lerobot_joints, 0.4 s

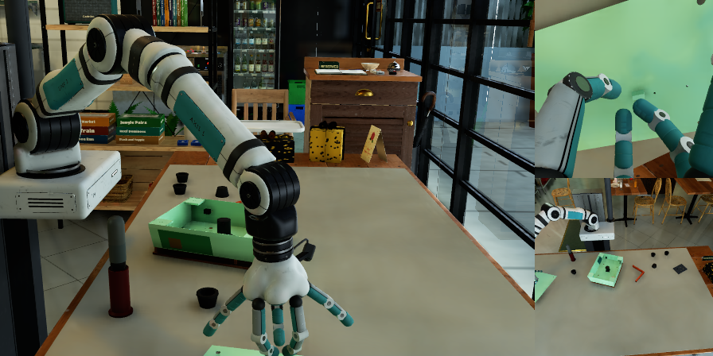R joints 44 53 70 4 53 43, 565 -461 85, 8 -1 -100, 2 -100 1, 19, tips 0 -18 145, 111 -36 131, 11 14 145, -10 14 145, -111 -36 131. Torso joints 634. Base. Camera 534 -1257 573, 1 96 -27, 100 0 2
{"j1.pos": 43.5, "j2.pos": 52.6, "j3.pos": 70.4, "j4.pos": 3.7, "j5.pos": 52.9, "j6.pos": 43.3, "grip.pos": 12, "thumb_x.pos": 0.0, "thumb_y.pos": -18.4, "thumb_z.pos": 145.4, "index_x.pos": 111.0, "index_y.pos": -35.9, "index_z.pos": 130.6, "middle_x.pos": 10.9, "middle_y.pos": 13.8, "middle_z.pos": 144.8, "ring_x.pos": -10.2, "ring_y.pos": 13.6, "ring_z.pos": 145.0, "little_x.pos": -111.0, "little_y.pos": -35.9, "little_z.pos": 130.6, "t1.pos": 633.6, "forward.pos": 0.0, "left.pos": 0.0, "turn_left.pos": 0.0}

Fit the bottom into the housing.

{"j1.pos": 45.0, "j2.pos": 58.2, "j3.pos": 61.9, "j4.pos": 3.0, "j5.pos": 55.1, "j6.pos": 61.3, "grip.pos": 16, "thumb_x.pos": 0.0, "thumb_y.pos": -20.7, "thumb_z.pos": 146.4, "index_x.pos": 112.8, "index_y.pos": -36.5, "index_z.pos": 128.9, "middle_x.pos": 12.7, "middle_y.pos": 17.0, "middle_z.pos": 146.1, "ring_x.pos": -12.0, "ring_y.pos": 16.6, "ring_z.pos": 146.3, "little_x.pos": -112.8, "little_y.pos": -36.5, "little_z.pos": 128.9, "t1.pos": 633.7, "forward.pos": 0.0, "left.pos": 0.1, "turn_left.pos": 0.0}
